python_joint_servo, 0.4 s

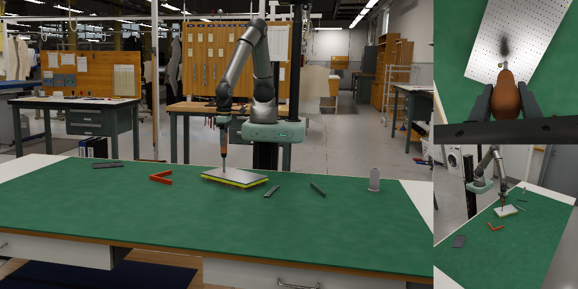R joints 1 31 -17 117 17 34 60, 475 -118 171, 1 1 -100, 100 0 1, 34. Torso joints 575. Base. Camera 2297 287 532, -95 -23 -20, -24 97 1
arm.servo_j([0.018, 0.540, -0.303, 2.044, 0.291, 0.596, 1.048])
arm.gripper.move(0.034)
torso.move(0.575)
base.move(0.000, 0.000, 0.000)

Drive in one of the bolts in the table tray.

arm.servo_j([0.014, 0.537, -0.308, 2.042, 0.286, 0.605, 1.054])
arm.gripper.move(0.000)
